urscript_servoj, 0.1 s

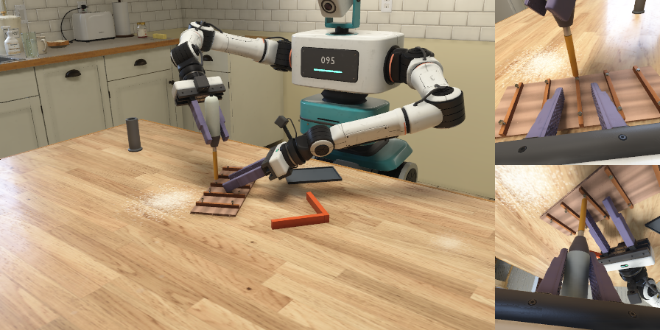R joints 109 31 -109 76 -46 46 142, 617 -32 910, 27 66 -70, -93 38 0, 35. L joints 81 38 -98 91 -71 16 -29, 592 -12 784, 41 -78 -47, -89 -46 0, 48. Torso joints 199. Base. Camera 1455 799 1275, -71 -62 -35, -65 76 -3
servoj([1.9097, 0.5465, -1.9098, 1.3289, -0.7951, 0.8060, 2.4824]) # right
rq_move(185) # right
servoj([1.4096, 0.6613, -1.7151, 1.5881, -1.2405, 0.2863, -0.5129]) # left
rq_move(159) # left
set_torso([0.199])
set_base([0.000, 0.000, 0.0000])

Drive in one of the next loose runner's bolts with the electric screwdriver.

servoj([1.9090, 0.5283, -1.9001, 1.2932, -0.7860, 0.8266, 2.4741]) # right
rq_move(255) # right
servoj([1.4119, 0.6512, -1.7368, 1.5767, -1.2522, 0.2973, -0.5037]) # left
set_base([0.000, 0.000, -0.0001])
